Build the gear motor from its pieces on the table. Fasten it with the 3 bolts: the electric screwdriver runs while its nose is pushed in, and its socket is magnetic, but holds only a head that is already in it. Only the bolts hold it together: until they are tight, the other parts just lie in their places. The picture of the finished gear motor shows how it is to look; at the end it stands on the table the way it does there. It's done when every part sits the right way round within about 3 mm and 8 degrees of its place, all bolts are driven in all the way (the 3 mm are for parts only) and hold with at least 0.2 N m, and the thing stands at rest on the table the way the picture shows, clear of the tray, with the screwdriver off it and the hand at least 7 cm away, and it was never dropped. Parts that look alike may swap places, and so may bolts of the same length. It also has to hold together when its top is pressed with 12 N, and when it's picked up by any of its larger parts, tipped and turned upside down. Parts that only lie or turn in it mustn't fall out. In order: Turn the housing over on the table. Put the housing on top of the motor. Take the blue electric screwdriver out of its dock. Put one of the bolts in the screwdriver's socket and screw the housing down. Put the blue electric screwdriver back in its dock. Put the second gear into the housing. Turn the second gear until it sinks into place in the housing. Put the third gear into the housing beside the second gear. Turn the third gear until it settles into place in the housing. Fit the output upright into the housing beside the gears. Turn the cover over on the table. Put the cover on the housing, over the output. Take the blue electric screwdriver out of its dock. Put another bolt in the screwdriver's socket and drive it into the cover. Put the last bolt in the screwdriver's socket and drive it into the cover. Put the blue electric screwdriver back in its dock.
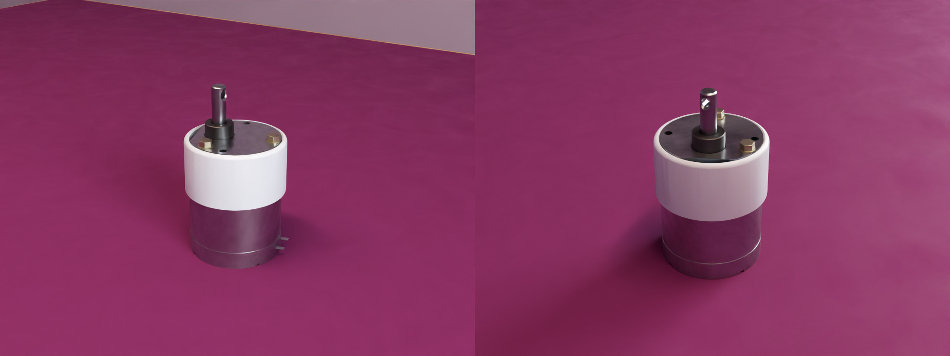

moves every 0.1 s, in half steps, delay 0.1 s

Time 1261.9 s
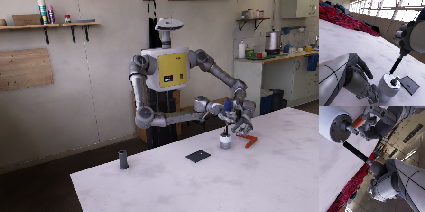C517 R587617546515513402598511516000t523564615i522542572m506541572r490534569e471615576 L599649577423558472466501594006t517466622i519433624m507453580r489456571e641613703

R497498505497500500500i500505489
R497500503
hold
R497500500
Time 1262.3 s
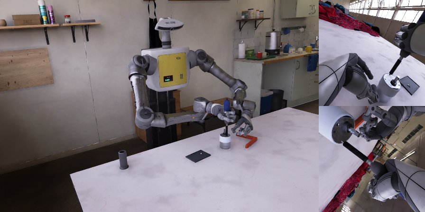C517 R586618547514509402598511515000t522564615i522542572m506541572r490535569e470616576 L599649577423558471466501594006t517466622i519433624m507453580r489456571e641613703

R499498498
R499500498
hold
hold
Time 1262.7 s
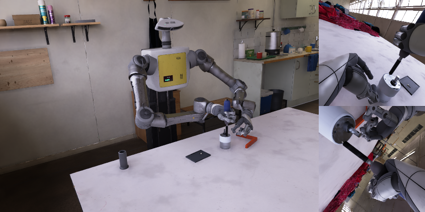C517 R587618547514510402598511515000t522564615i522542572m506541572r490535569e470616577 L599649577423558471466501594006t517466622i519433624m507453580r489456571e641613703

R497498500
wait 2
R496498501
R496500501 L501494502
R497502500 L505492503
R497504500 L511488504
